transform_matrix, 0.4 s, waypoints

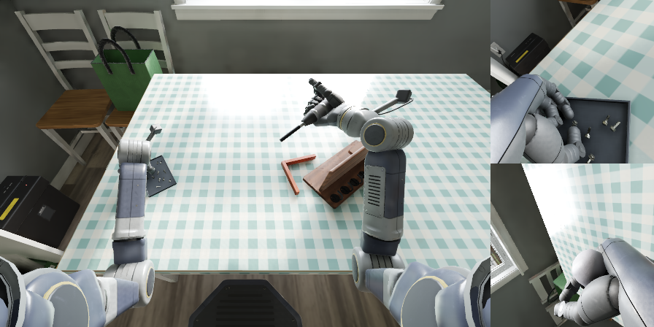R 605 -184 274, 76 59 27, 43 -16 -89, 2, tips 15 21 127, 20 32 115, 6 43 77, -10 38 75, -22 36 74. L 521 350 0, 14 -12 -98, -39 -92 5, 3, tips 17 -34 106, 18 -61 109, 7 -43 74, -10 -41 66, -21 -39 60. Base. Head 0 53. Camera 107 -1 596, 60 0 -80, 0 -100 0
right matrix: 0.479 0.435 0.763 0.605 -0.793 -0.158 0.588 -0.184 0.376 -0.887 0.269 0.274; gripper: 0.002; thumb: 0.015 0.021 0.127; index: 0.020 0.032 0.115; middle: 0.006 0.043 0.077; ring: -0.010 0.038 0.075; little: -0.022 0.036 0.074
left matrix: 0.909 -0.391 0.144 0.521 -0.377 -0.919 -0.117 0.350 0.178 0.052 -0.983 0.000; gripper: 0.003; thumb: 0.017 -0.034 0.106; index: 0.018 -0.061 0.109; middle: 0.007 -0.043 0.074; ring: -0.010 -0.041 0.066; little: -0.021 -0.039 0.060
base: 0.000 0.000 0.000
head: 0.000 0.925

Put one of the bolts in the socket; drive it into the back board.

right matrix: 0.481 0.431 0.764 0.605 -0.790 -0.166 0.591 -0.183 0.381 -0.887 0.260 0.274; gripper: 0.000; thumb: 0.016 0.028 0.127; index: 0.021 0.031 0.114; middle: 0.006 0.043 0.074; ring: -0.010 0.040 0.066; little: -0.021 0.039 0.059
left matrix: 0.909 -0.392 0.144 0.520 -0.378 -0.919 -0.115 0.350 0.177 0.050 -0.983 -0.004; gripper: 0.001; thumb: 0.017 -0.037 0.106; index: 0.018 -0.058 0.109
base: 0.000 0.001 0.000
